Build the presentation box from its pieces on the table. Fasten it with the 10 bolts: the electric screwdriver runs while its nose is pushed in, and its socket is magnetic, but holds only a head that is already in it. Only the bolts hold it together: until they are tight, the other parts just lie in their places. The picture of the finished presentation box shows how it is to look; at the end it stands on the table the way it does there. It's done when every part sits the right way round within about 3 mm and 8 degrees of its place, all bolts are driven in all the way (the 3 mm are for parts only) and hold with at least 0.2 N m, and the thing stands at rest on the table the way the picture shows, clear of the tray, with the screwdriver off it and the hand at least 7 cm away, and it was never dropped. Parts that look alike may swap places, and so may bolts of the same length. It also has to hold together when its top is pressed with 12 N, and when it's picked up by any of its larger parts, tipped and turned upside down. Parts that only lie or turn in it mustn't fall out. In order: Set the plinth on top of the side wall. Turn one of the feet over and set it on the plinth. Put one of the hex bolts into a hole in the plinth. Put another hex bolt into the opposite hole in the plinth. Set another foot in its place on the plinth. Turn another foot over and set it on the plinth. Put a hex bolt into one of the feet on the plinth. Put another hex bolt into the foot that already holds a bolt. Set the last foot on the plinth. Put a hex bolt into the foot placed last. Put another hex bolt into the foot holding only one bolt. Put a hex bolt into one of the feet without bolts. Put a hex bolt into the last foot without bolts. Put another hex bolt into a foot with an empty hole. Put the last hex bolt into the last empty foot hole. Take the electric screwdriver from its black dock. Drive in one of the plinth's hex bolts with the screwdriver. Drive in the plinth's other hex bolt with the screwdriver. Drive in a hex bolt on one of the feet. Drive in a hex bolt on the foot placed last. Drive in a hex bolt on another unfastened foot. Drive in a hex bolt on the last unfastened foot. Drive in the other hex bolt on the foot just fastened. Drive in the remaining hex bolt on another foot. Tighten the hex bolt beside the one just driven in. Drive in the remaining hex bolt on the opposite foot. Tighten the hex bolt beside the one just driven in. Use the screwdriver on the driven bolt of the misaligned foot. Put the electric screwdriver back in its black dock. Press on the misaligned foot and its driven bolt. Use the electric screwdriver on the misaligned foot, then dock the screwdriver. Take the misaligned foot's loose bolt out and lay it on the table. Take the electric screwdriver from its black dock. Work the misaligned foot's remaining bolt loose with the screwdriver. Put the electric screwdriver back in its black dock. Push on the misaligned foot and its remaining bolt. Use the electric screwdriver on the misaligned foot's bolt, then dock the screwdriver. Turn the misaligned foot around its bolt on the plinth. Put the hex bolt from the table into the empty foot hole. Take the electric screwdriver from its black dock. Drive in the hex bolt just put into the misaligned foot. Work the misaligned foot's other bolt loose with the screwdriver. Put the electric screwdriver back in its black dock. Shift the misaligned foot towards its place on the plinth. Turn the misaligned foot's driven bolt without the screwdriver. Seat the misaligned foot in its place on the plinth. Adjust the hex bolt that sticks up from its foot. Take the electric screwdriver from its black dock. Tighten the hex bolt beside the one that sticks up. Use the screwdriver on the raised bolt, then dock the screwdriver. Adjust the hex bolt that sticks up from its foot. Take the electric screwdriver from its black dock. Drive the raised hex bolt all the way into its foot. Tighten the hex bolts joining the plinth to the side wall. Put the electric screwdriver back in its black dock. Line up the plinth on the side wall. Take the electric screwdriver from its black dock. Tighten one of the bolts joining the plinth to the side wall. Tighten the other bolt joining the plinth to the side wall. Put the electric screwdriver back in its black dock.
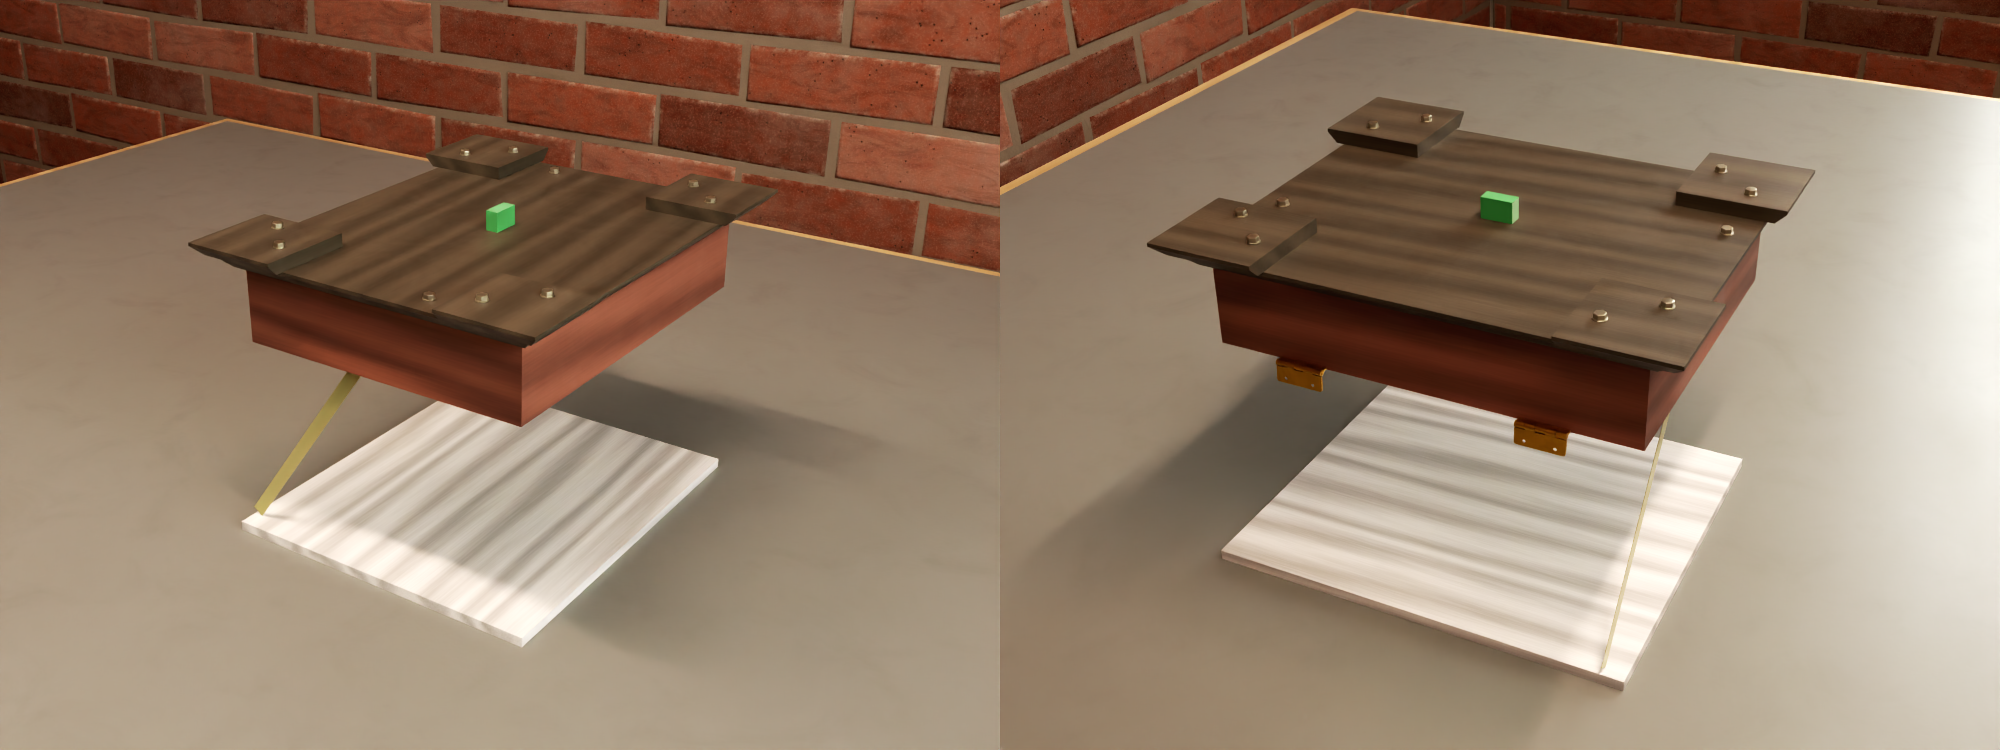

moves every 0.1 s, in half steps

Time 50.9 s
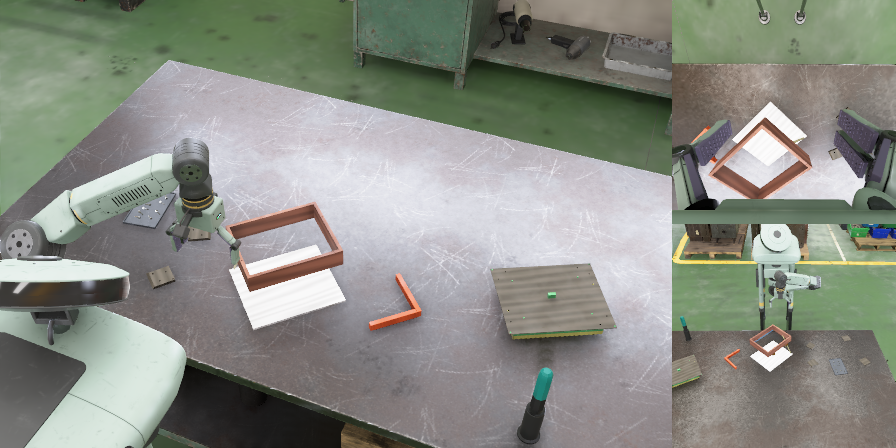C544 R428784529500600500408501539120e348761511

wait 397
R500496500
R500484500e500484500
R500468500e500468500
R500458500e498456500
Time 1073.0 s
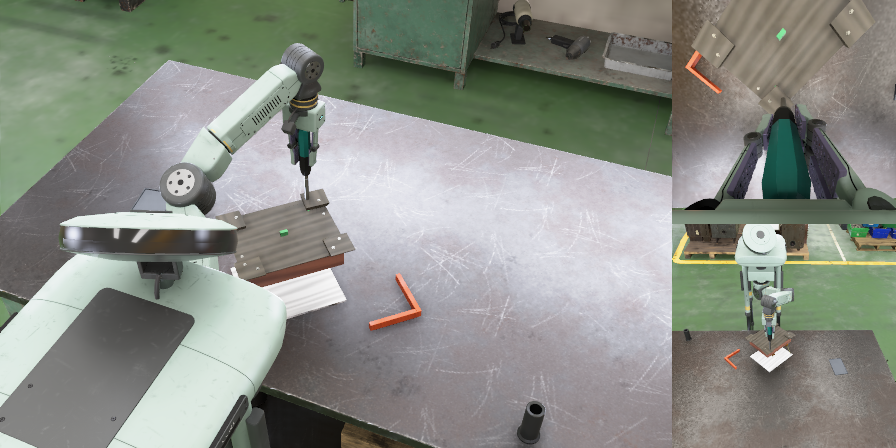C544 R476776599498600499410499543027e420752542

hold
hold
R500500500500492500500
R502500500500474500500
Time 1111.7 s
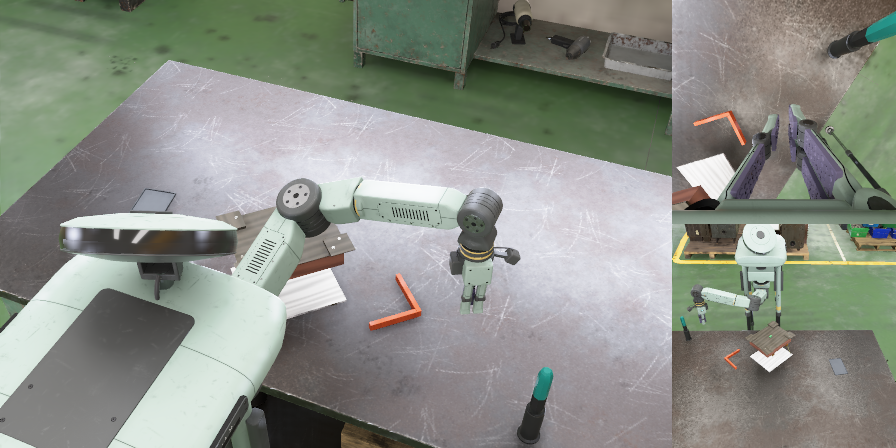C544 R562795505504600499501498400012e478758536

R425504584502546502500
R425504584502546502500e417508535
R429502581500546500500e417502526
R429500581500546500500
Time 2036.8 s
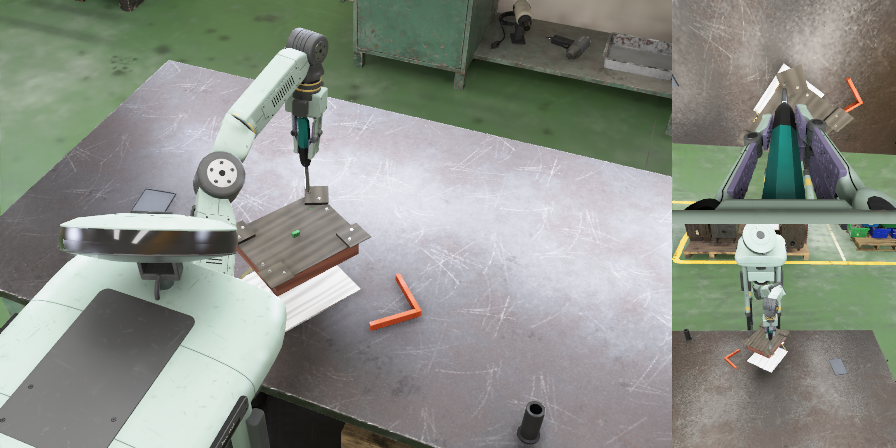C544 R477772603494599485595500467027e438741537

hold
hold
hold
hold
B500499500
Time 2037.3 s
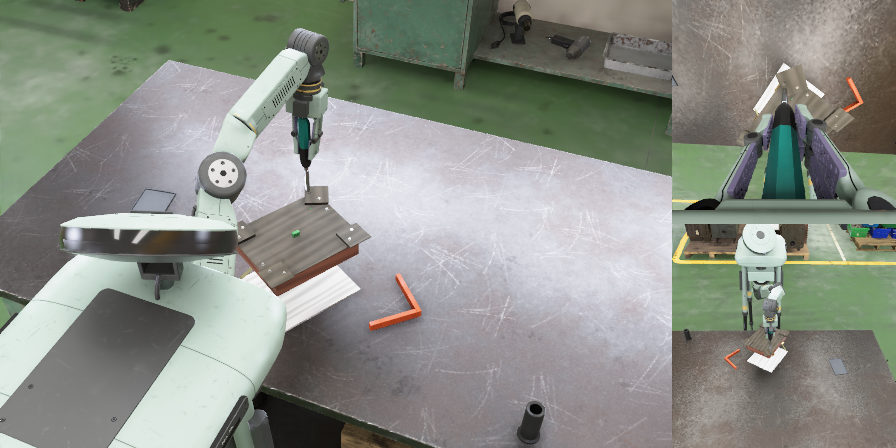C544 R477772603494599485595501467027e438742538

B498494500
B496488500
R502498498 B494481500
B492475500
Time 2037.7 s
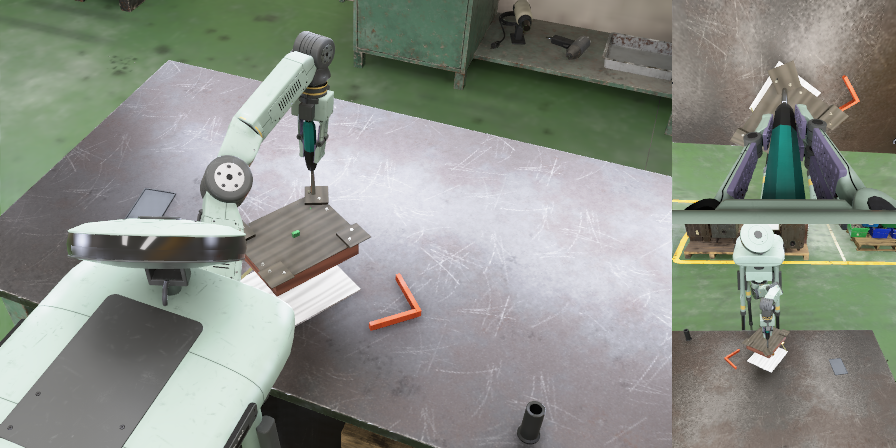C544 R482772599494599485595500467027e442742535

B490469500
B489465500
B488462500
B487459500
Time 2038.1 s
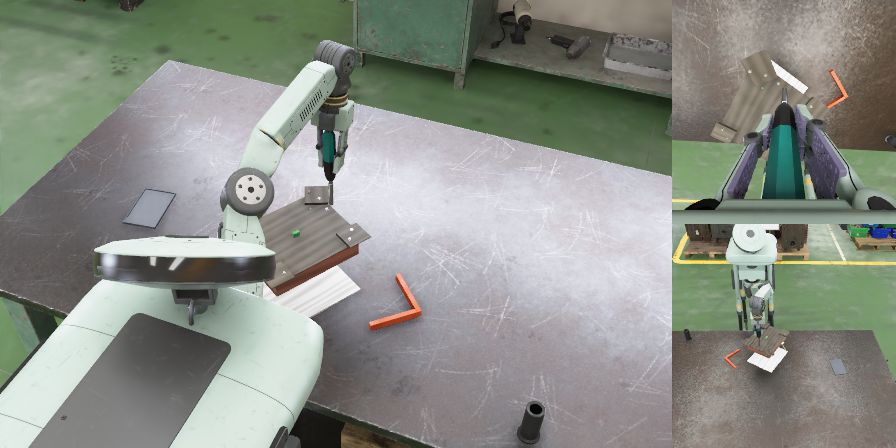C544 R493772589494599485595500467027e453742525

B487457500
B486456500
B486457500
B487459500
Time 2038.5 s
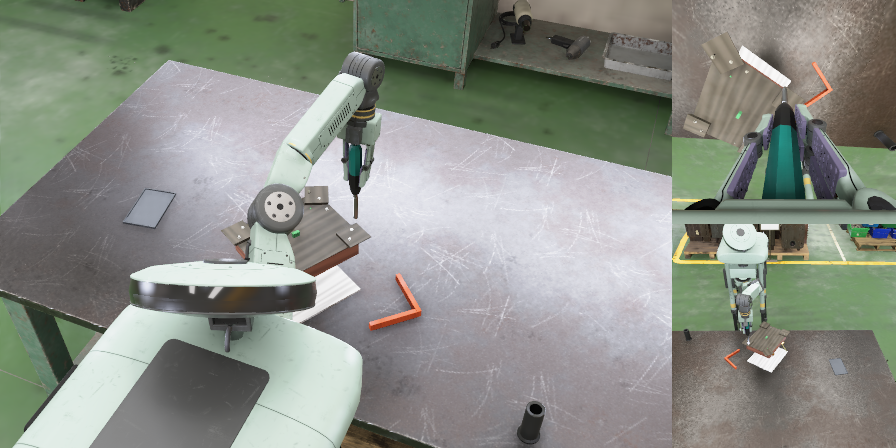C544 R508772577494599485595501467027e467742513

B488460500
B489464500
B490469499
B492475499
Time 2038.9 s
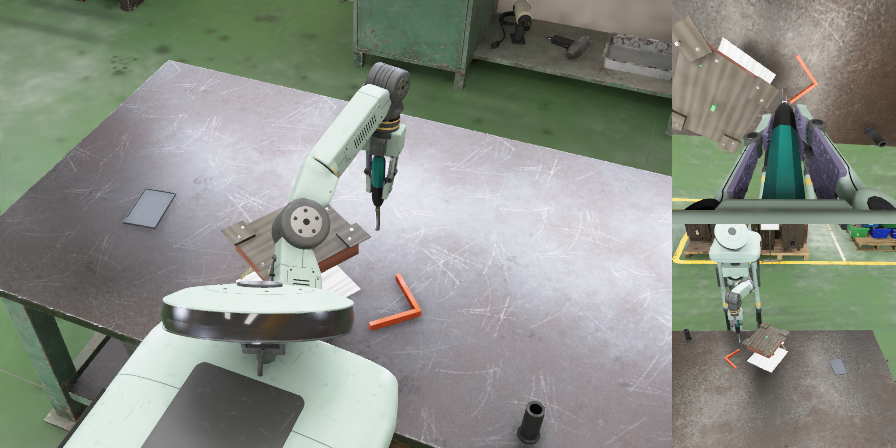C544 R520772567494599485594501467027e479742503

B494481500
B496486501
hold
hold
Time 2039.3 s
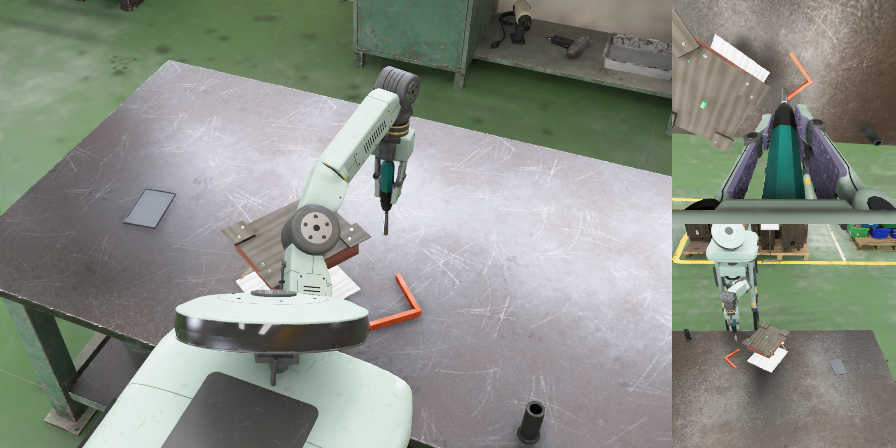C544 R523772564494599485595501467027e484742499

hold
hold
hold
hold
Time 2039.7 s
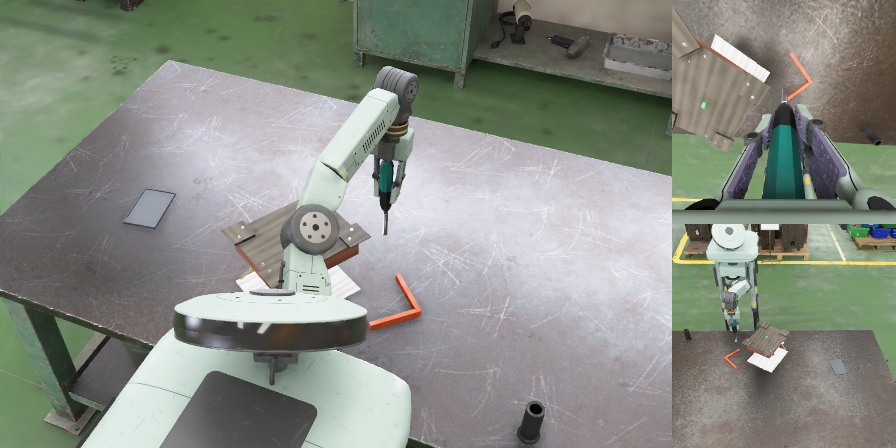C544 R523772564494599485595501467027e484742500

hold
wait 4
R502498498500502500500
R510500486502512502500
R520504472502524502500e473492495
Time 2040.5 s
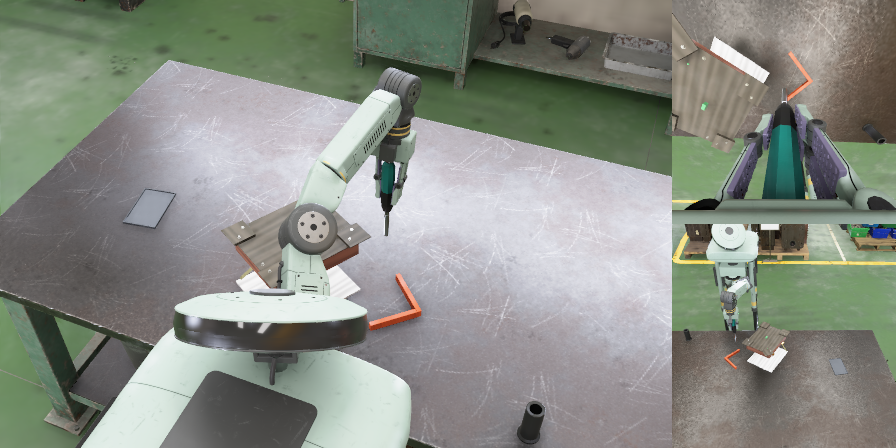C544 R524772564494599486594501465027e483741499

R534510451503536504500e462494494
R548516437505540503500
R557518427505538503500e472496493
R561518420503534504500
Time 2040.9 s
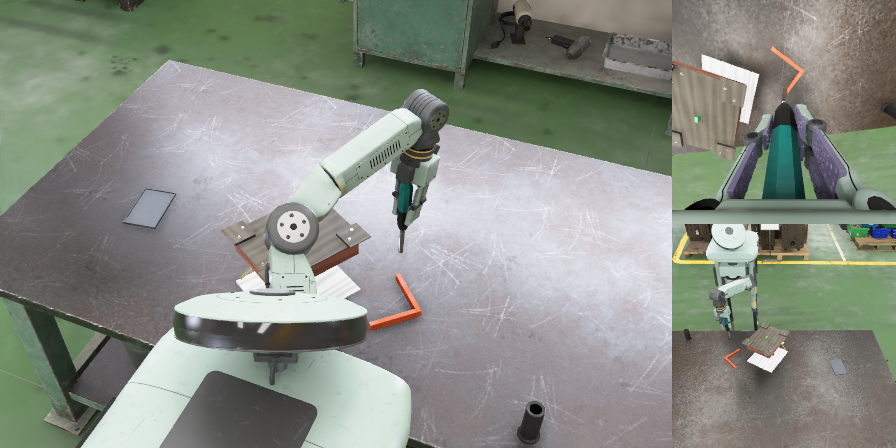C544 R532775552488599492581505442027e475739498

R563518418501530504500
R561518420500526502500e505504503
R563516418500524502500e511522516
R561516420500522502500
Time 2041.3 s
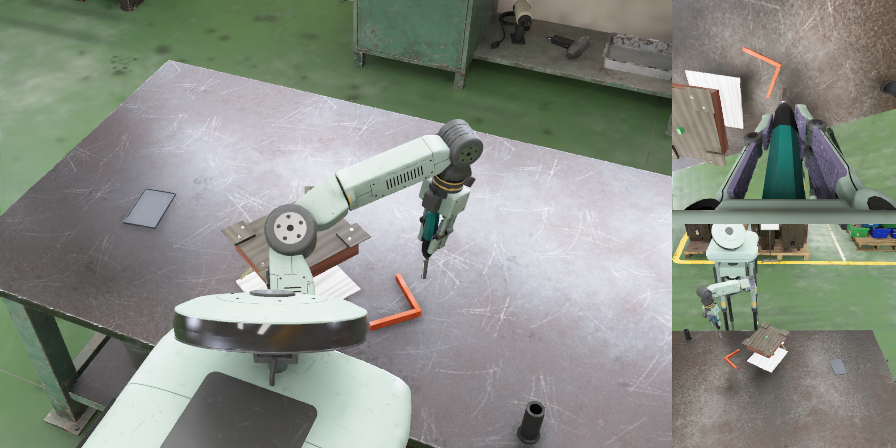C544 R547780533484599497566509425027e476741498

R563518420501522504500
R563520420501522504500
R561518420500522502500
R561518420500520502500e543506505
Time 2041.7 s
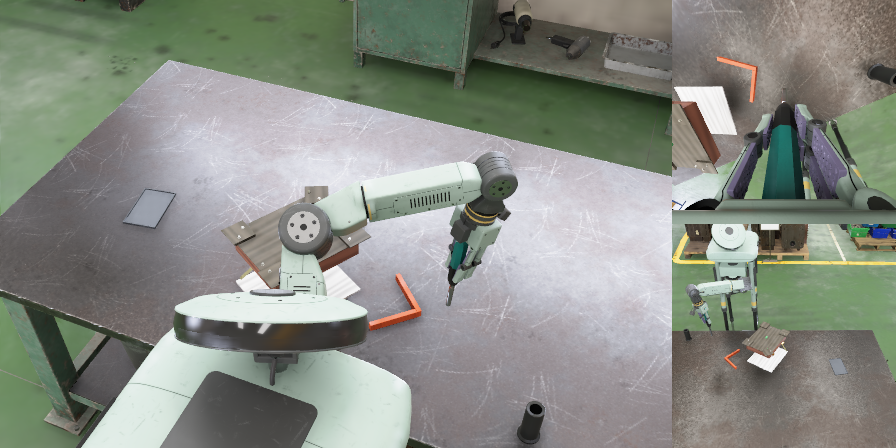C544 R559784516481598501553511416027e482741499

R561518420501520504500e553524515
R563518420501522504500
R562518422501522504500
R561518420501522504500
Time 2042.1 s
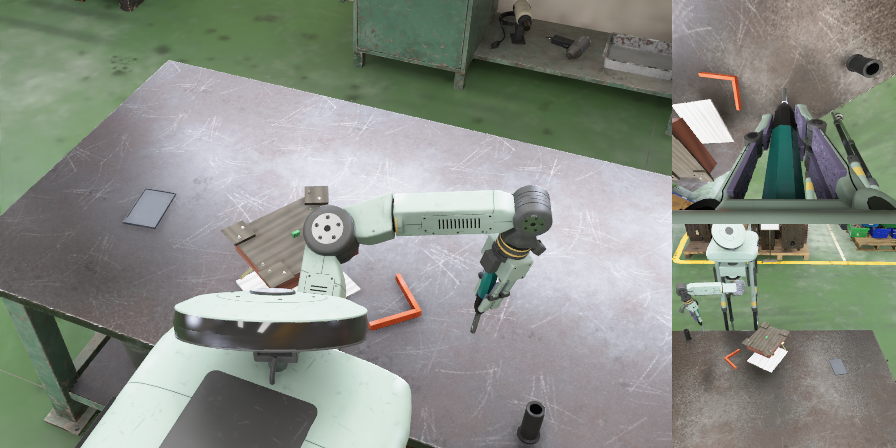C544 R570788502479598505541513410027e494744500

R561520420501524504500
R563520420501526504500
R563518420501528504500
R561516420501530506500
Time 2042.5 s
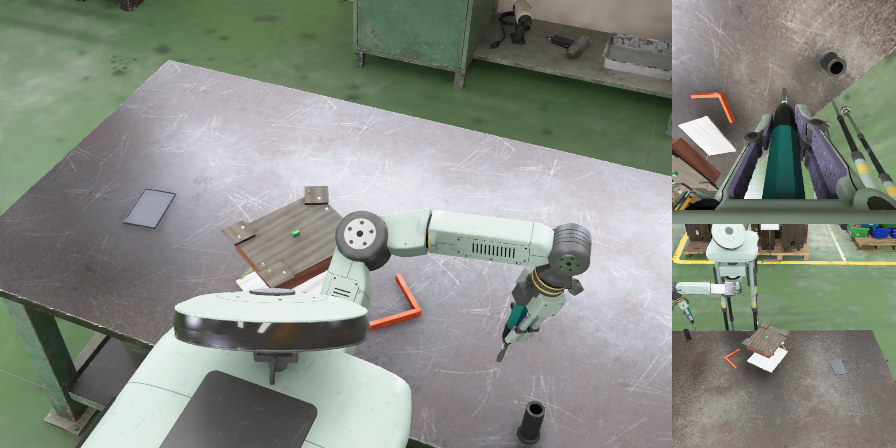C544 R584792483477597510521515403027e509745497

R559516421499536506500
R556516425494540503500
R546514439487542498500
R535510453481540493500
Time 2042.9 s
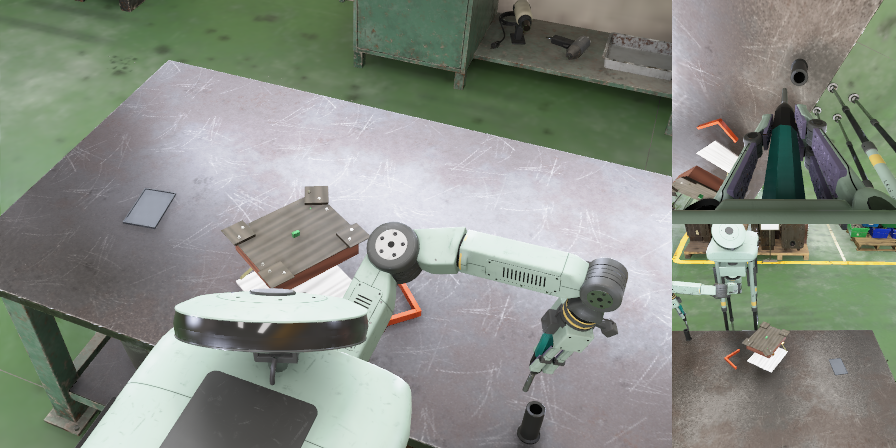C544 R595796469478597511493510401027e523748492

R522504472479530494500
R511502484483520493500
R505500493489510496500
hold
